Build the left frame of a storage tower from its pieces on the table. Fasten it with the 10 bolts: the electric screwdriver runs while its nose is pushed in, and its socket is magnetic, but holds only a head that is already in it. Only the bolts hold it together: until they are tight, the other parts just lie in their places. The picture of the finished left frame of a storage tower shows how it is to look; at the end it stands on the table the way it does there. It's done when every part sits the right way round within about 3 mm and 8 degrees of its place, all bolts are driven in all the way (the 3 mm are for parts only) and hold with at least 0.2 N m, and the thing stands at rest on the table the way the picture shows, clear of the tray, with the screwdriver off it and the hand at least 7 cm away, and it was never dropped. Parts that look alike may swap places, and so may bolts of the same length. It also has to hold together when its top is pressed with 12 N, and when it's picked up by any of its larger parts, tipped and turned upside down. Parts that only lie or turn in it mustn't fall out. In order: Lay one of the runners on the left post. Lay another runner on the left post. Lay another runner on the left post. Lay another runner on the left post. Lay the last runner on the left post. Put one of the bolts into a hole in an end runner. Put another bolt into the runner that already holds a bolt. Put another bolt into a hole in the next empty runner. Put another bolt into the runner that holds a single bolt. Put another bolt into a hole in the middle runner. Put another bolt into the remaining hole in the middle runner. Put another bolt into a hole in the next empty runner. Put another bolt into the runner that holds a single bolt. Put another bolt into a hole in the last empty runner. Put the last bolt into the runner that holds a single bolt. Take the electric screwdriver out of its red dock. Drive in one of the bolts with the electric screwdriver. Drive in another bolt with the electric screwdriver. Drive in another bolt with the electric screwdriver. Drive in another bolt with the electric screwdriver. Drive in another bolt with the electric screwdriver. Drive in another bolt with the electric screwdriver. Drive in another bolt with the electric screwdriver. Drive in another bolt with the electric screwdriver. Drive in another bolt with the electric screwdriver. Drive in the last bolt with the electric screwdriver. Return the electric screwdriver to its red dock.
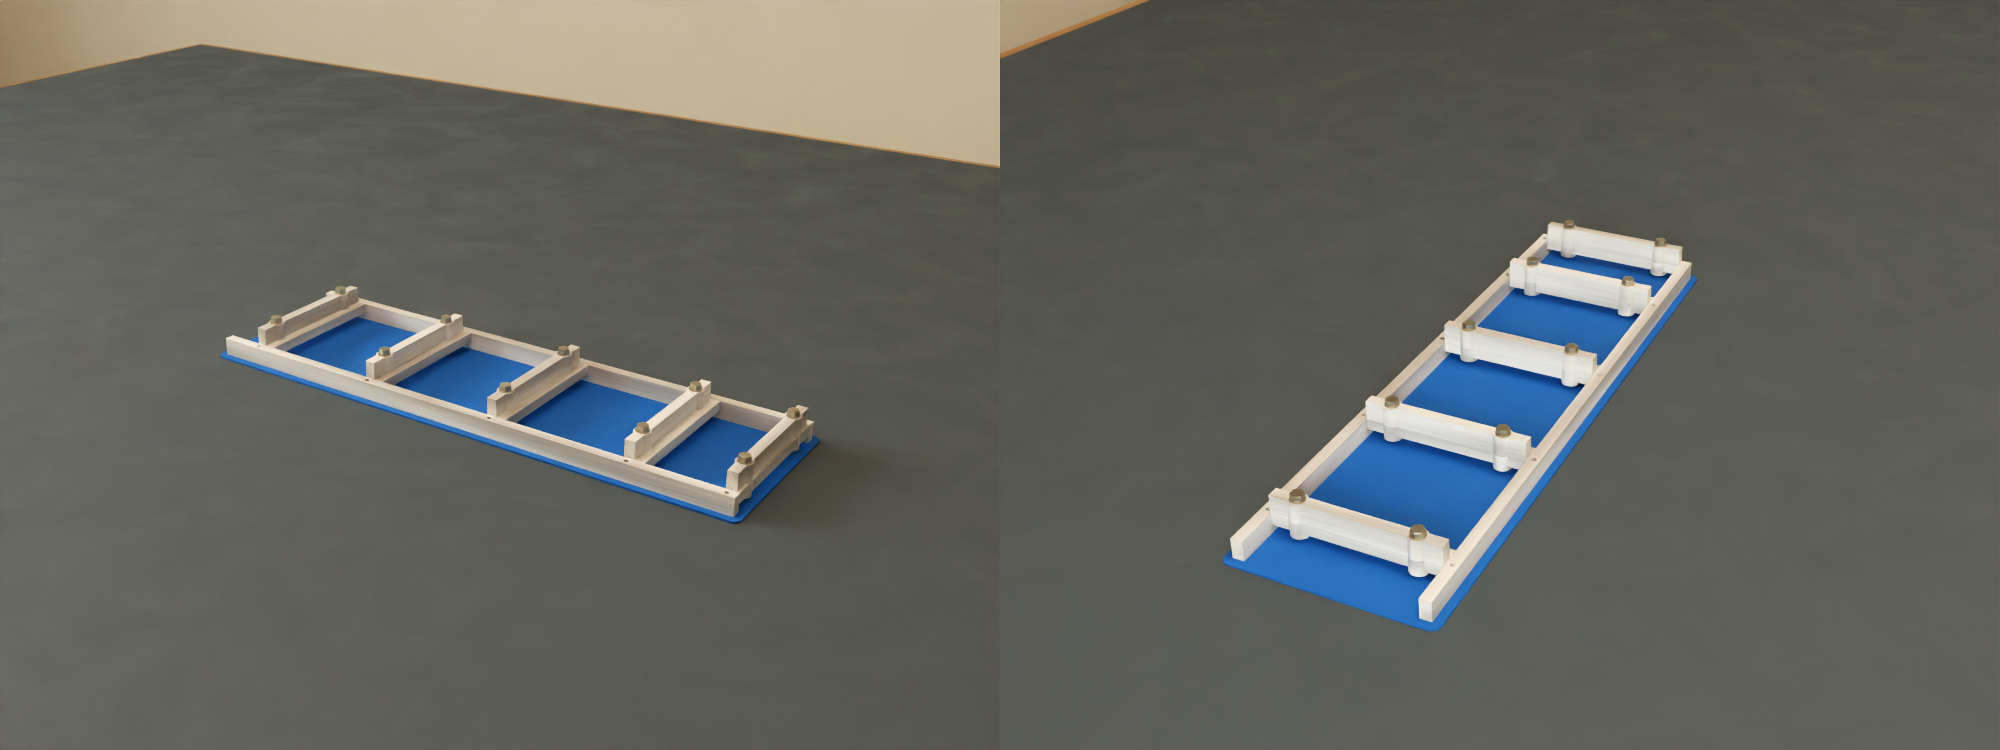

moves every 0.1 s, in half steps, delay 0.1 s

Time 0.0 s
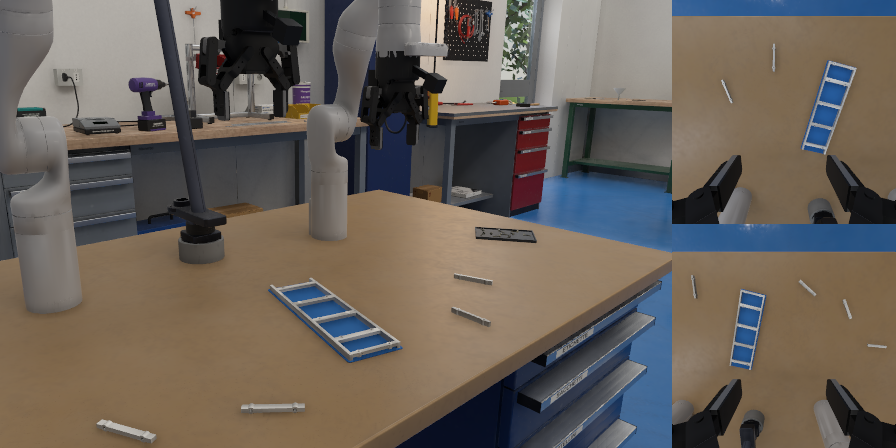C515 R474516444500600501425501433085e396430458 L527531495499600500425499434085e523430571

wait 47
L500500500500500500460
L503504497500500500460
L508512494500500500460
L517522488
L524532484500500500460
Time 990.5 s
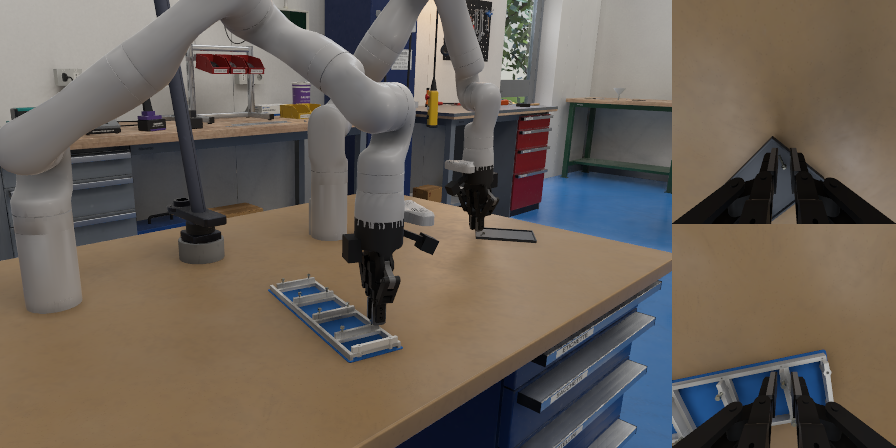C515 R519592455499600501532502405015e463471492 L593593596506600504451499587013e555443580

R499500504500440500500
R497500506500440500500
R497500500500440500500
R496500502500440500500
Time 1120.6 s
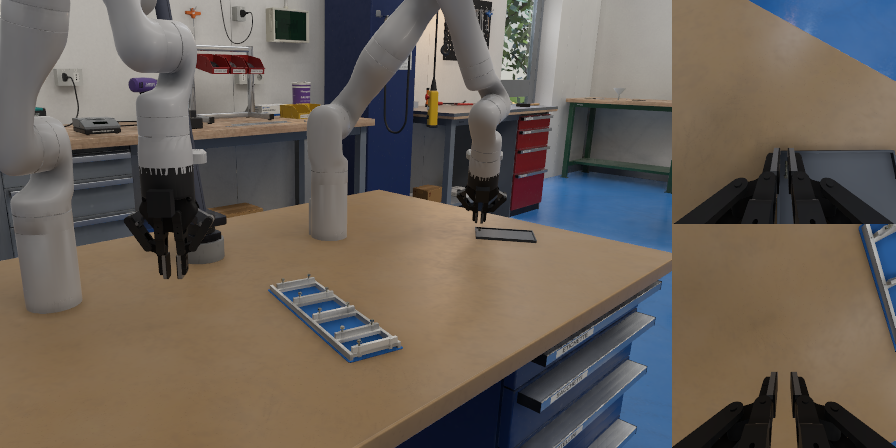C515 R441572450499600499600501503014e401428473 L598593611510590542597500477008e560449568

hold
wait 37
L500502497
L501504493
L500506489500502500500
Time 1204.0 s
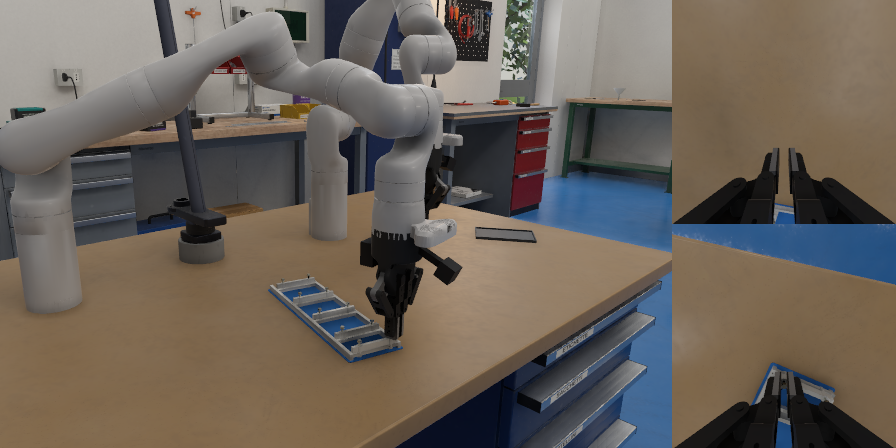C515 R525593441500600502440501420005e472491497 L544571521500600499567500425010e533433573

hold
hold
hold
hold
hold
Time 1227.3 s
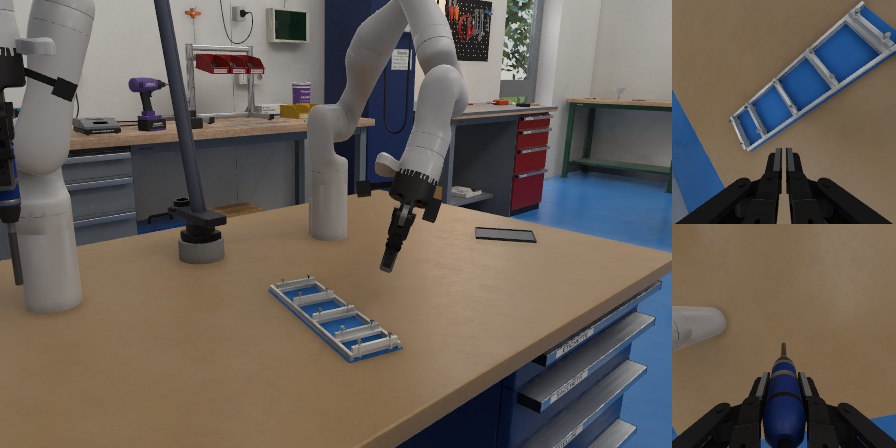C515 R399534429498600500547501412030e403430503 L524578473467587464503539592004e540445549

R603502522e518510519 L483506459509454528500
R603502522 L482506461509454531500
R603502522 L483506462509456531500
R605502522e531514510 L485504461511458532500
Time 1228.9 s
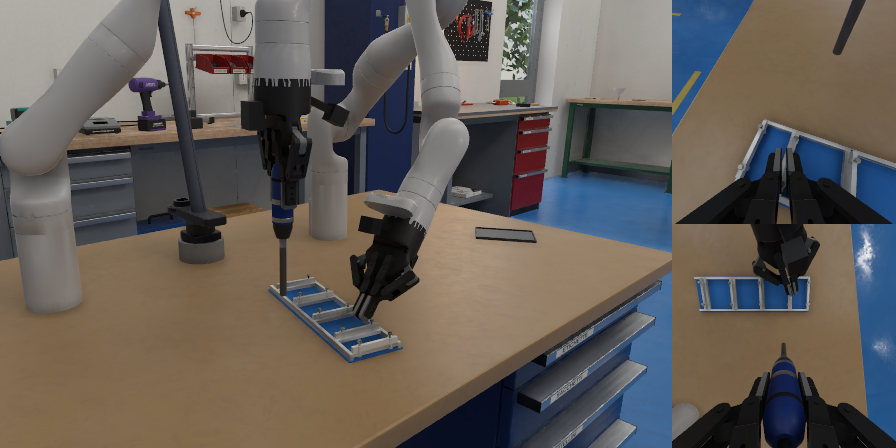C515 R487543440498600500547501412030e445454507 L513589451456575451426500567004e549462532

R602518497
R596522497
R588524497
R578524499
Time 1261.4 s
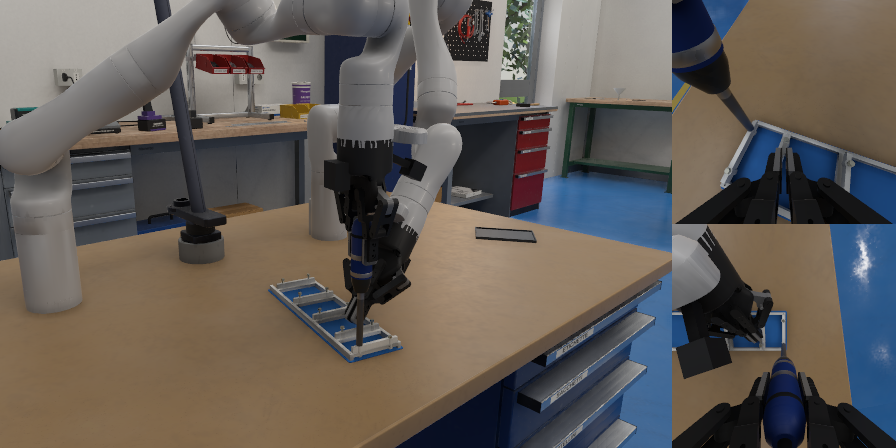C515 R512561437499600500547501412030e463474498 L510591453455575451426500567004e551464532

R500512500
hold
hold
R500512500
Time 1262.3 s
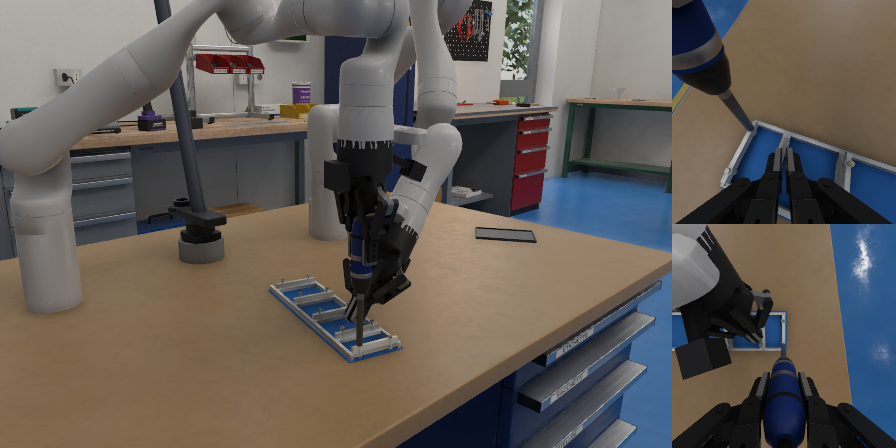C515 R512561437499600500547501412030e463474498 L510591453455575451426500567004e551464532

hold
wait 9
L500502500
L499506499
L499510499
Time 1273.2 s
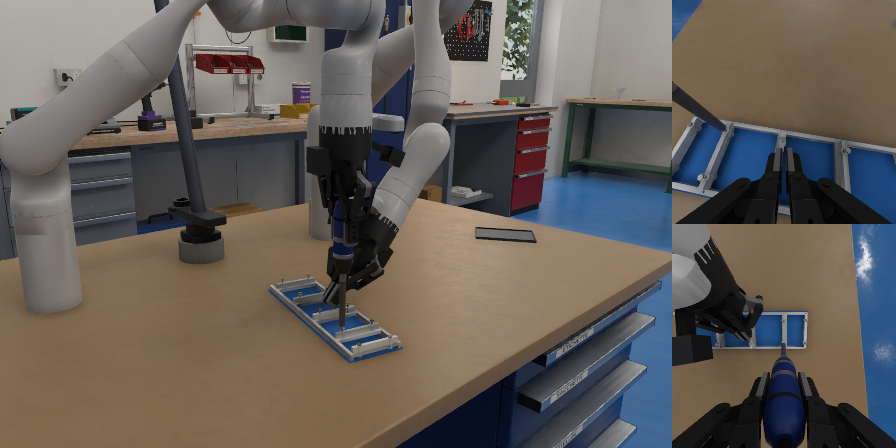C515 R506558448499600500547500412030e457468509 L501591470448575459439500579004e553462536

R500508500
R500512500
R500516500
hold
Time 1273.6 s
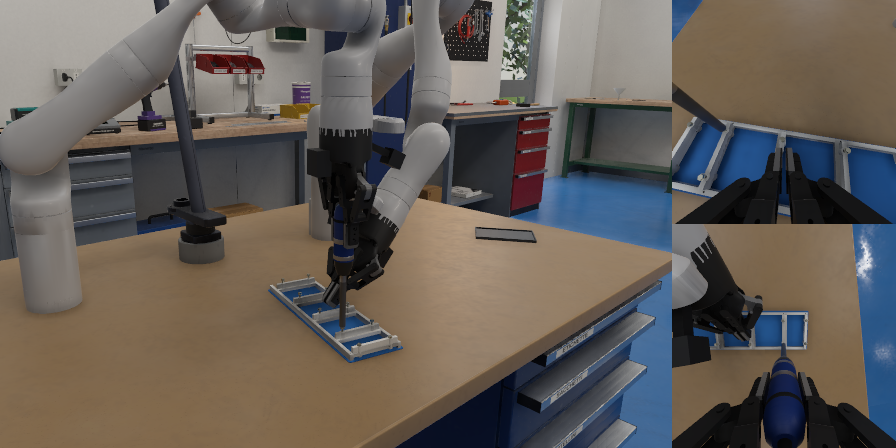C515 R506558448499600500547500412030e457468509 L501591470448575459439500579004e553462536

R499512501
hold
hold
hold
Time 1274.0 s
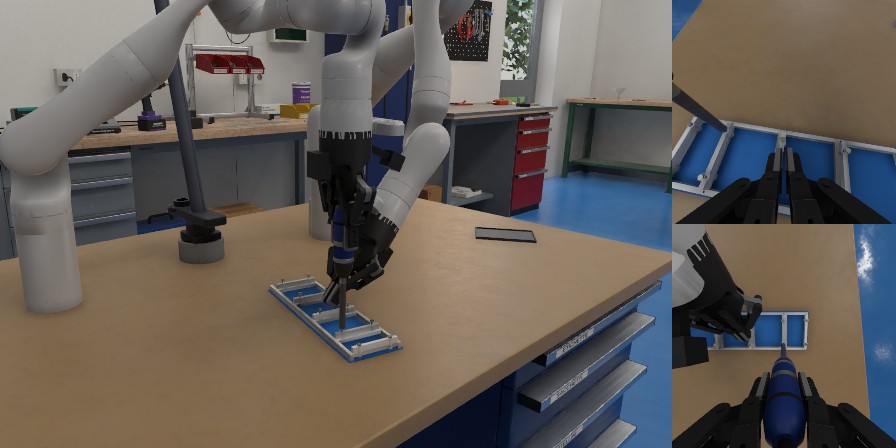C515 R506559448499600500547501412030e457469509 L501591470448575459439500579004e553462536

hold
R500510500
hold
hold
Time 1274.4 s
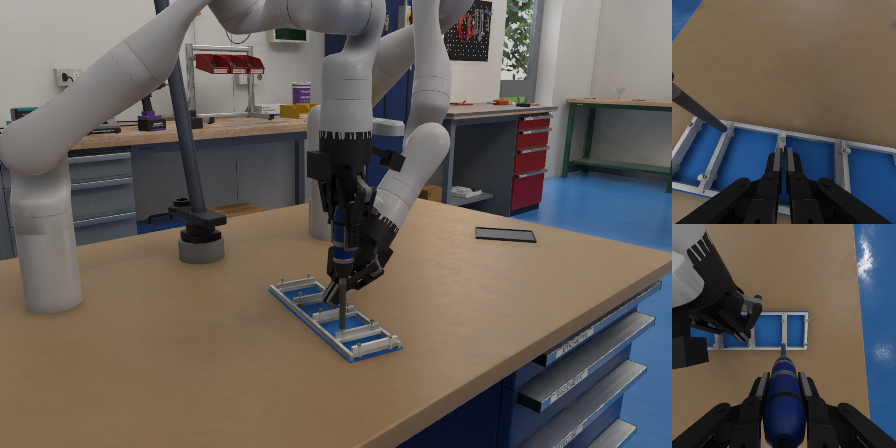C515 R506559448499600500547501412030e457469509 L501591470448575459439500579004e553462536

hold
hold
hold
hold
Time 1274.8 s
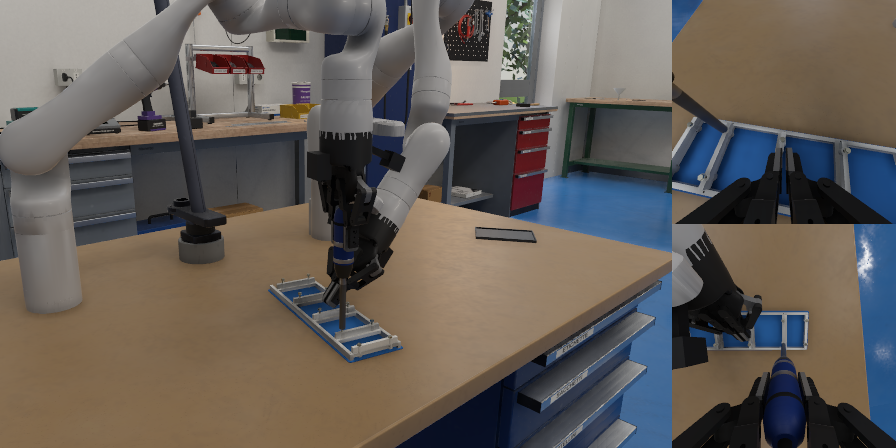C515 R506559448499600500547501412030e457469509 L501591470448575459439500579004e553462536

hold
hold
hold
hold
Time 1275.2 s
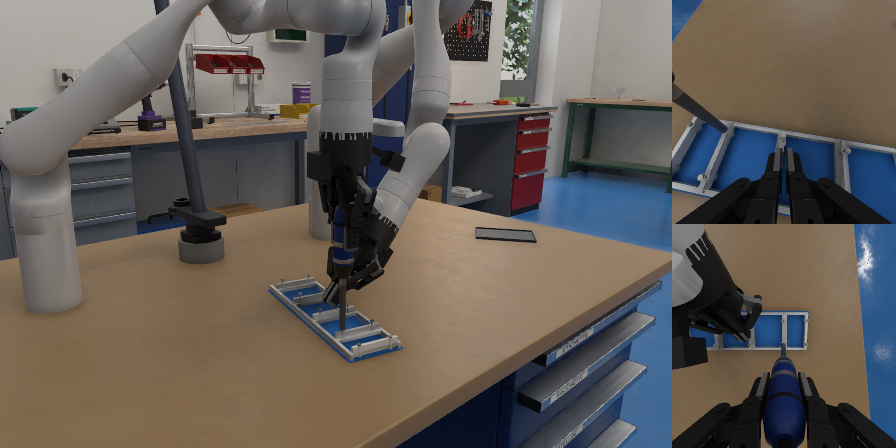C515 R506559448499600500547501412030e457469509 L501591470448575459439500579004e553462536

hold
hold
R500508500
R500510500
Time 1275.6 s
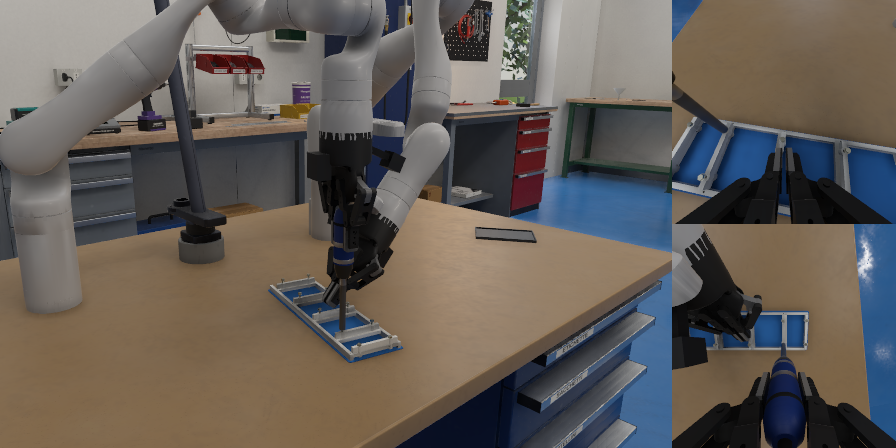C515 R506560448499600500547501412030e457469509 L501591470448575459439500579004e553462536

hold
hold
R500510503
hold
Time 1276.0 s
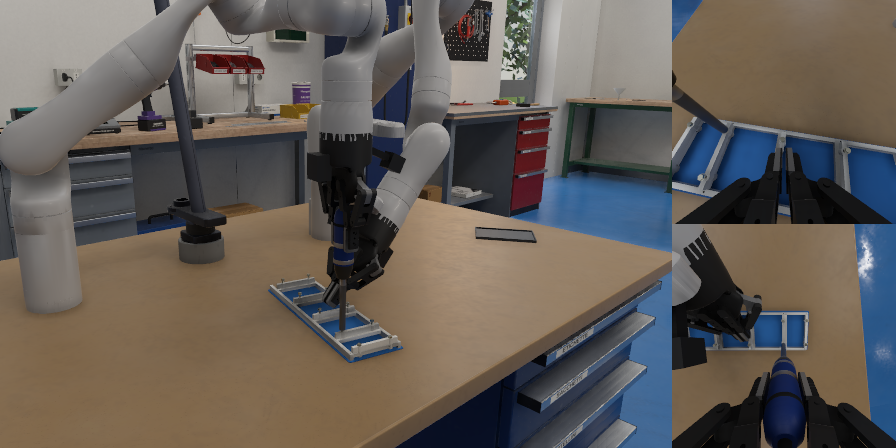C515 R506560448499600500547501412030e458469509 L501591470448575459439500579004e553462536

hold
hold
R500508500
R500510500
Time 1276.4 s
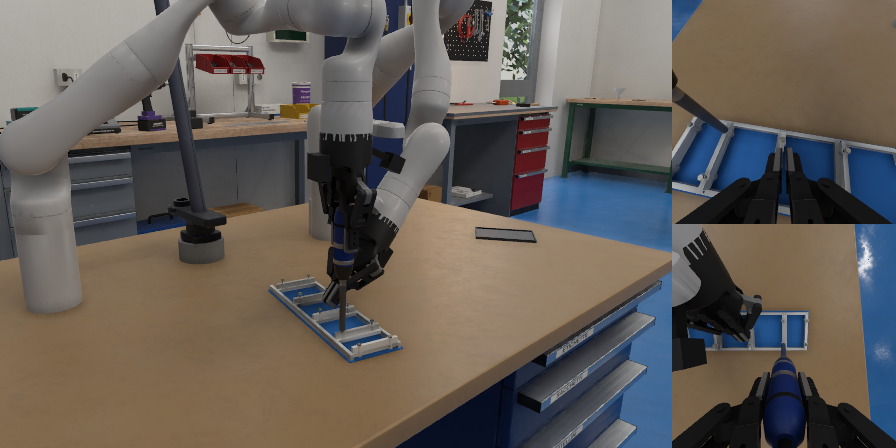C515 R506560448499600500547500412030e458469510 L501591470448575459439500579004e553462536

hold
hold
hold
hold
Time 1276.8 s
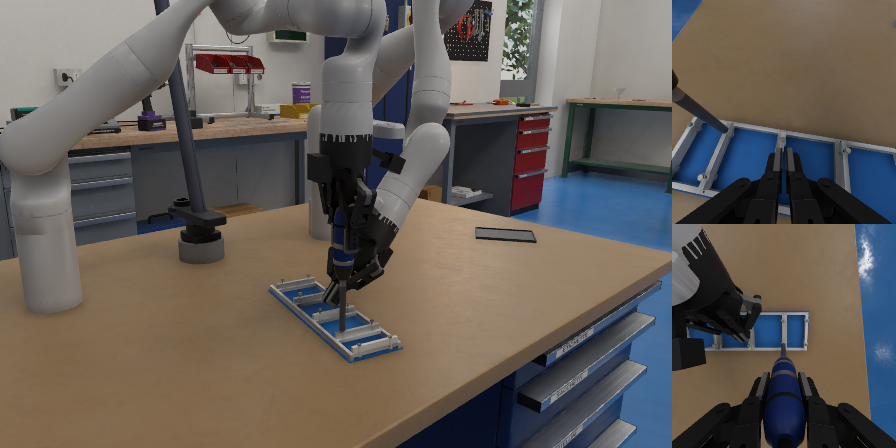C515 R506560448499600500547501412030e458469509 L501591470448575459439500579004e553462536

R500510500
hold
hold
hold
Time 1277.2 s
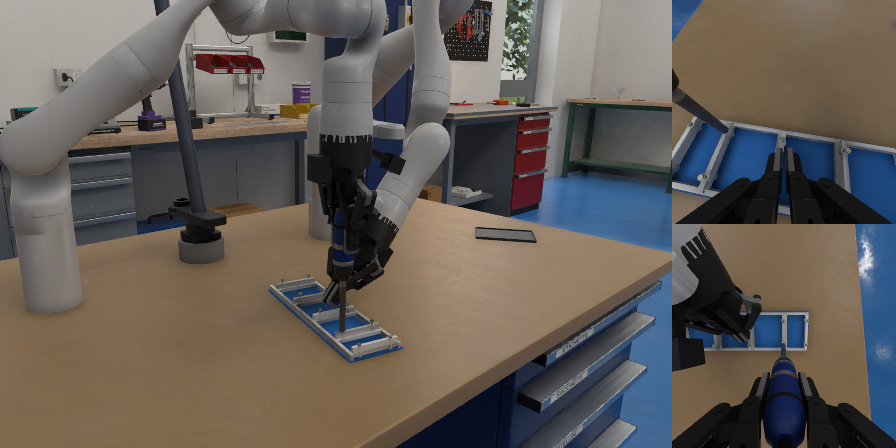C515 R506560448499600500547501412030e458469509 L501591470448575459439500579004e553462536

R500510500
hold
hold
hold
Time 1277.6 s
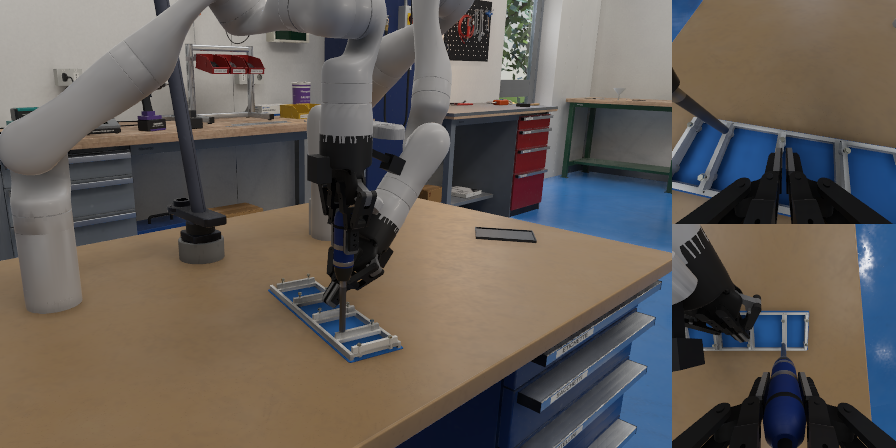C515 R506561448499600500547501412030e458469509 L501591470448575459439500579004e553462536

R499510501
hold
hold
R501510501
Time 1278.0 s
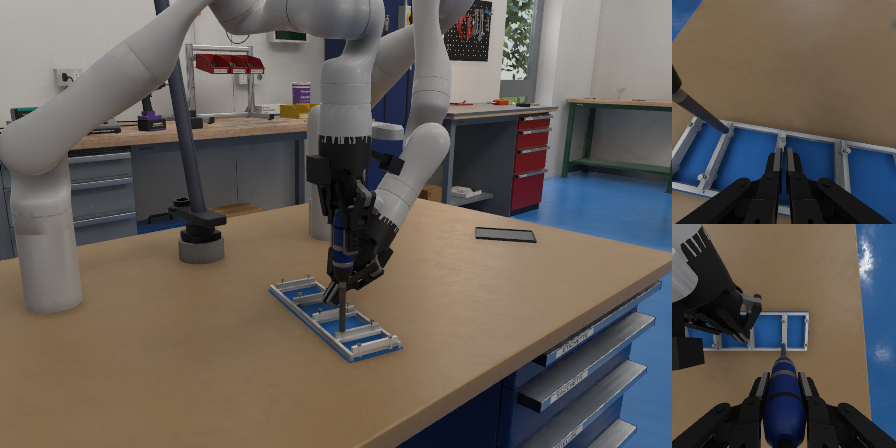C515 R506561448499600500548501412030e458469509 L501591470448575459439500579004e553462536

R500510500500502500500
R500510500
hold
hold
hold
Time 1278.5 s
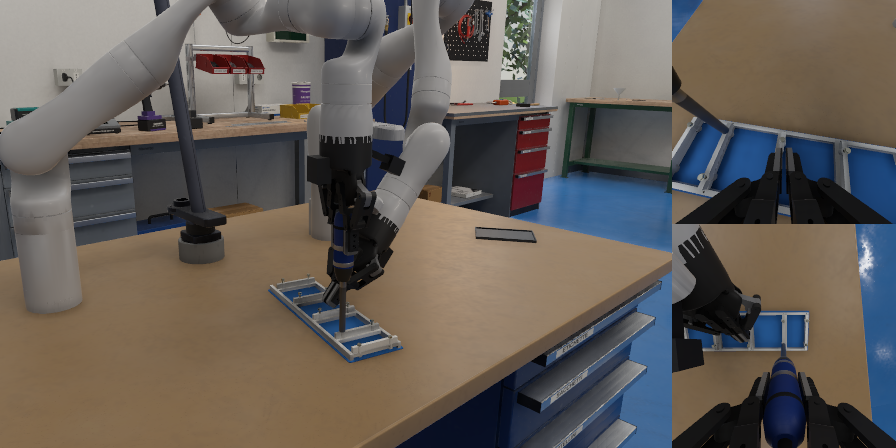C515 R506561448499600500547501412030e458469509 L501591470448575459439500579004e553462536

hold
hold
hold
hold
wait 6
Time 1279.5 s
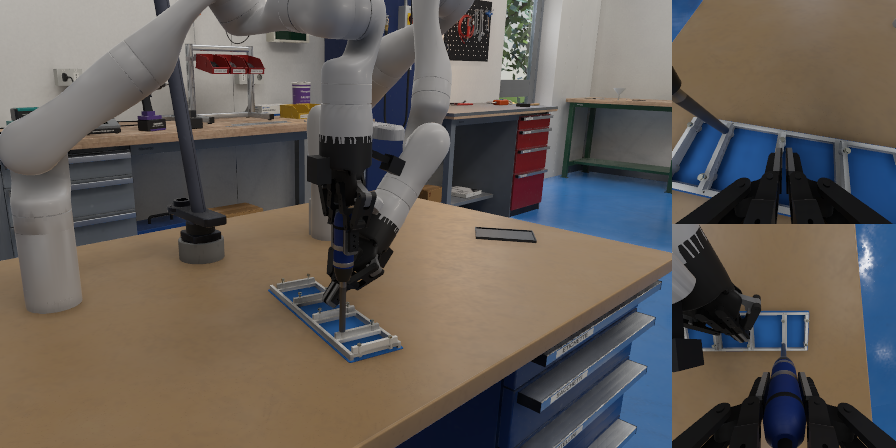C515 R506561448499600500547501412030e458469509 L501591470448575459439500579004e553462536

hold
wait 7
L500502500
L500506500
L500510500
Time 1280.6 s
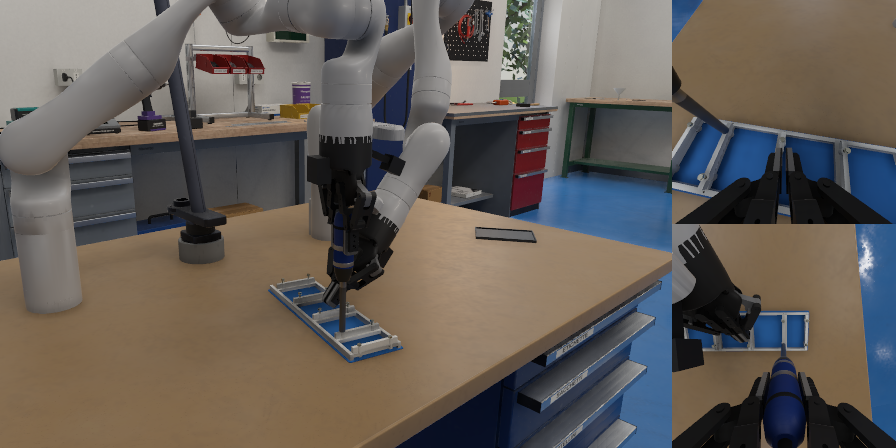C515 R506561448499600500547501412030e458469509 L501591470448575459439500579004e553462536

R499508501 L500510500
R499500501 L500510500
R499492501
R501484501
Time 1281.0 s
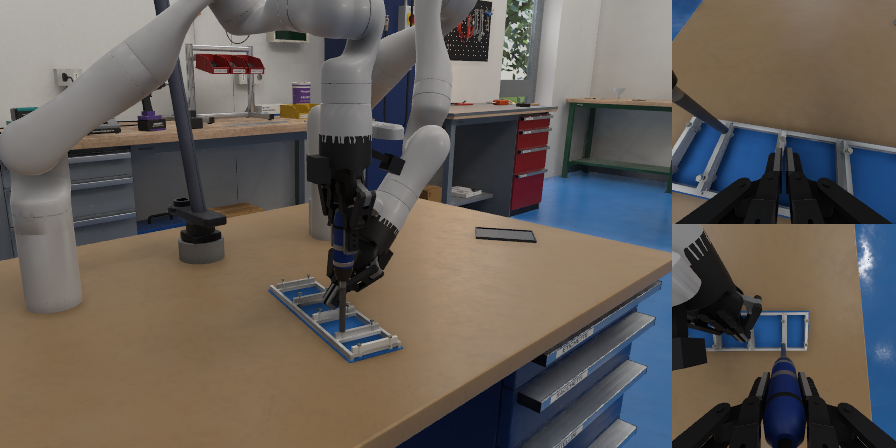C515 R506560448499600500547501412030e458469509 L501592469448575459439501579004e554463536

R503476503
R513468507e500500497 L500506500
R520480511 L500502500
R533492520 L500498500
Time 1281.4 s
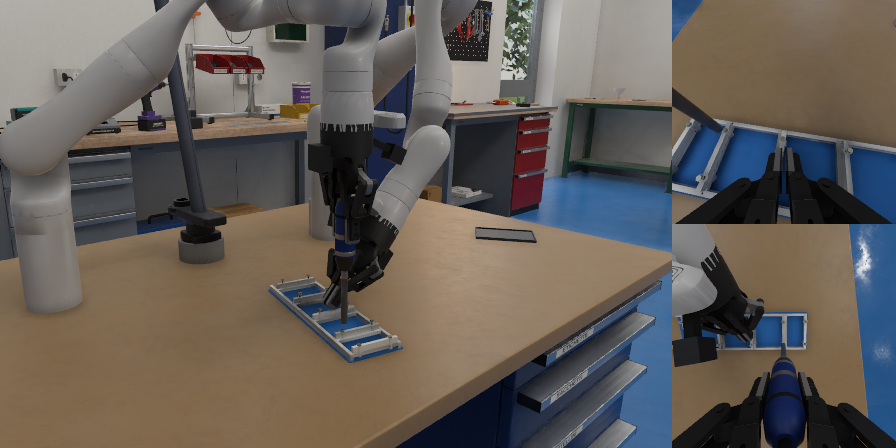C515 R507556449499600500547500412030e457468509 L501592469448575459439501579004e554463536

R539498523 L500494500
R542500523
R536500517
R522504512
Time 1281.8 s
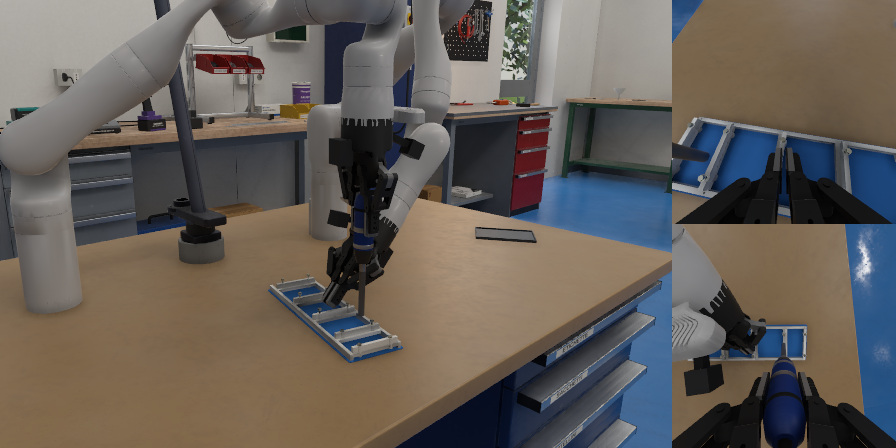C515 R514555452499600500547501412030e459471509 L501591469448575459439500579004e553462536

R510506504
hold
hold
hold
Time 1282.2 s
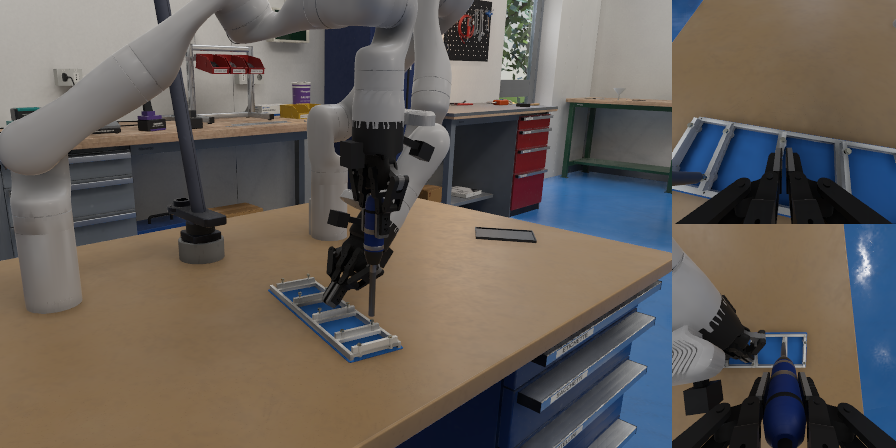C515 R518556454499600500547501412030e460473509 L501591469448575459439500579004e553462536

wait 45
R501500501
R501502501
R501506499
R500506497
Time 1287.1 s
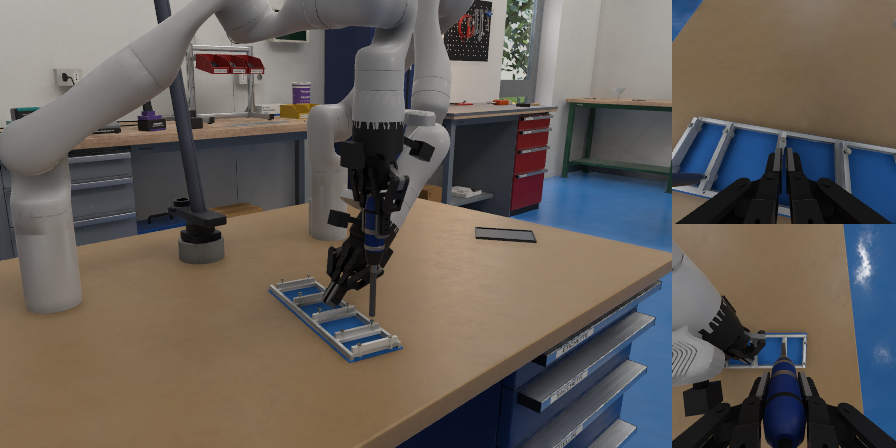C515 R518556455499600500547501412030e460473509 L501591469448575459439500579004e553462536

R499508499
R499508501
R500508503
R500512503
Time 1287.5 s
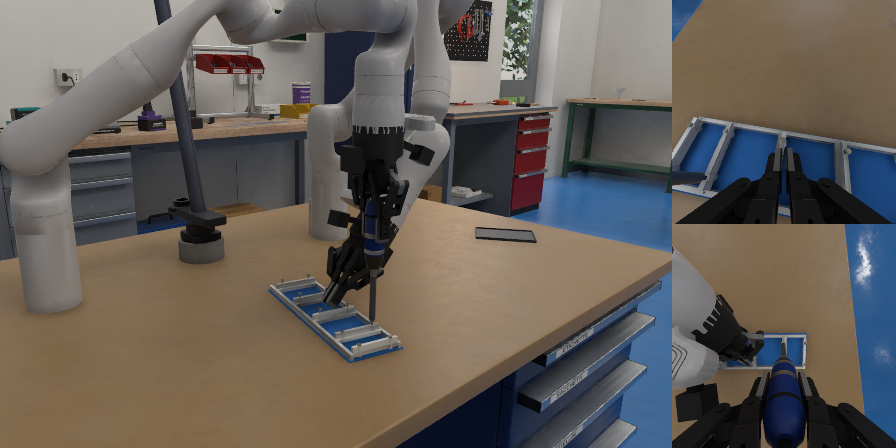C515 R518558454499600500547501412030e461473509 L501591469448575459439500579004e553462536

R501514501
R499514501
R500514500
hold
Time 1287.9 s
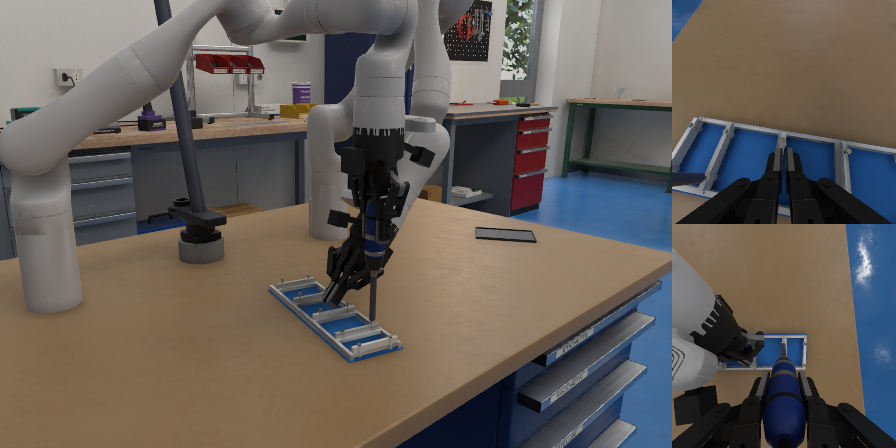C515 R518559454499600500547501412030e461473509 L501591469448575459439500579004e553462536

hold
R499510501
hold
R500510500
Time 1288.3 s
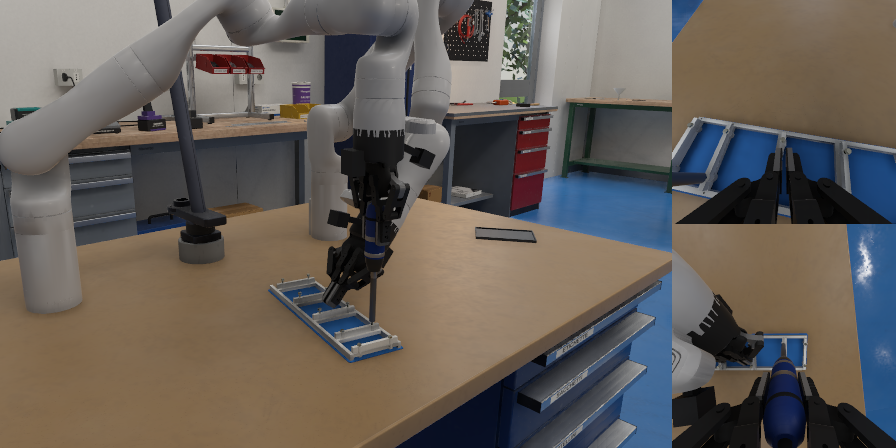C515 R518559454499600500547501412030e461474509 L501591469448575459439500579004e553462536

hold
hold
hold
hold
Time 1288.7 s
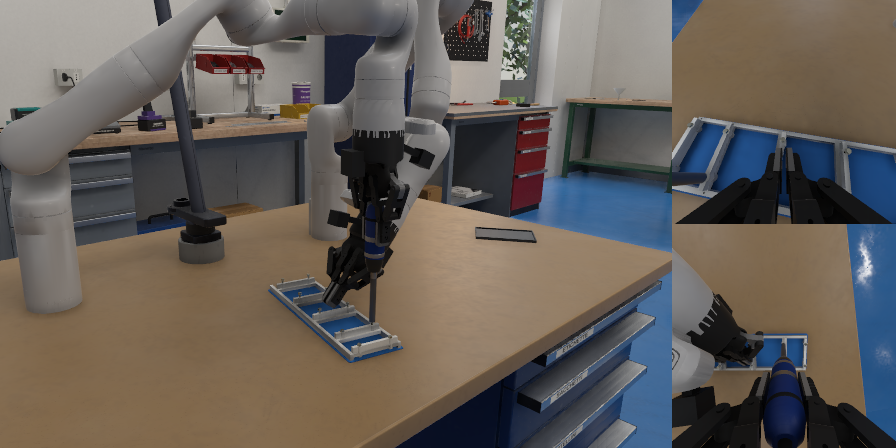C515 R518559454499600501547501412030e461474508 L501591469448575459439500579004e553462536

hold
hold
hold
hold
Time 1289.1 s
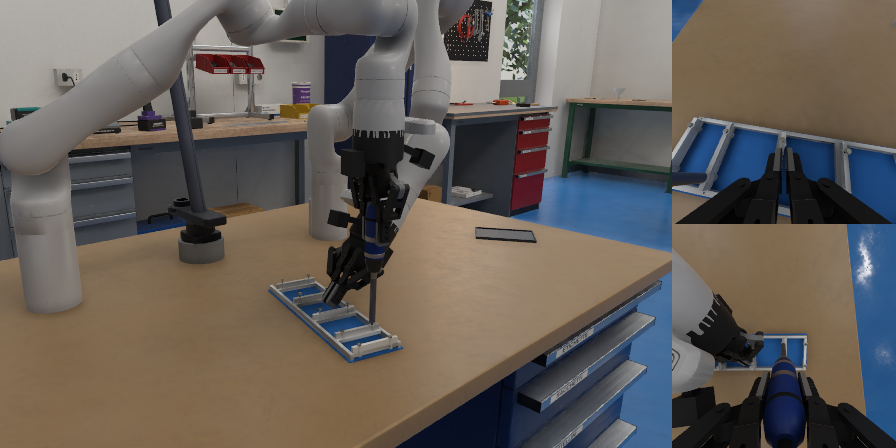C515 R518559454499600501547501412030e461474508 L501591469448575459439500579004e553462536

hold
hold
hold
R500510500
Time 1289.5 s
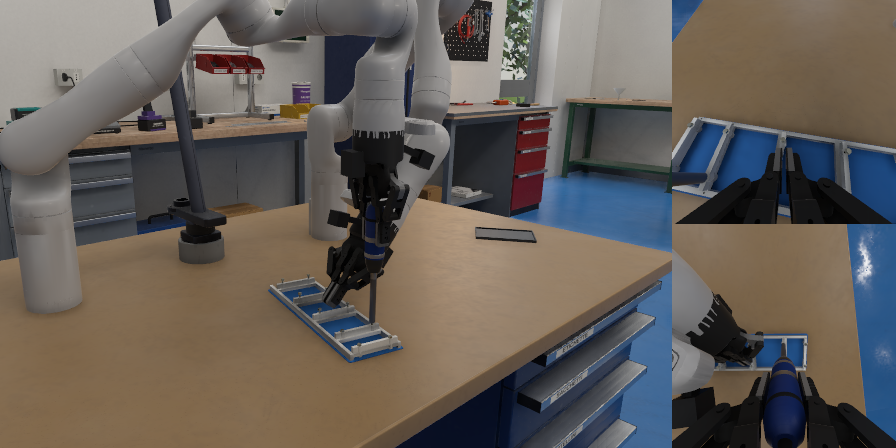C515 R518560454499600500547501412030e461474509 L501591469448575459439500579004e553462536

hold
hold
hold
hold
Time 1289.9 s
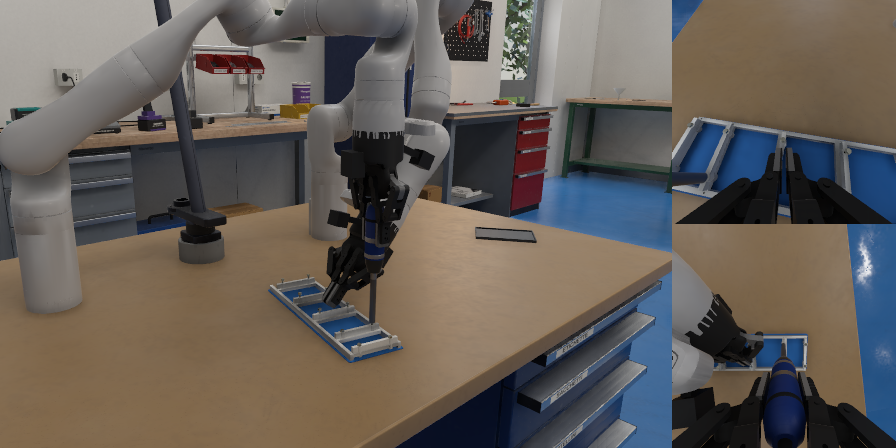C515 R518560454499600501547501412030e461474509 L501591469448575459439500579004e553462536

R500510500
hold
R500510500
hold
